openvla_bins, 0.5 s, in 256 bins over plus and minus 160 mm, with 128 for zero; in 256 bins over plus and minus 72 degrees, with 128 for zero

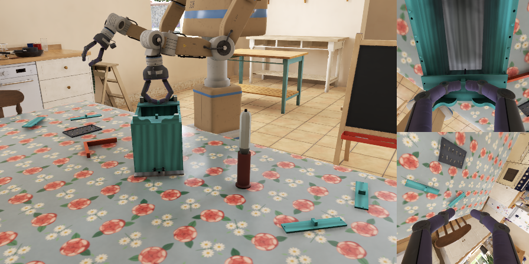R -529 -341 1569, -55 83 -10, -33 -32 -89, 29, tips 0 -23 146, 0 22 146. L -149 -106 1235, 6 93 35, -100 8 -5, 3, tips 0 11 130, 0 -9 130. Base. Camera 494, -1 -94 -33

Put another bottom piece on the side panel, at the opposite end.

128 128 128 128 128 128 58 128 128 128 128 128 128 128 128 128 128 128 128 51 128 139 129 128 115 130 128 128 128
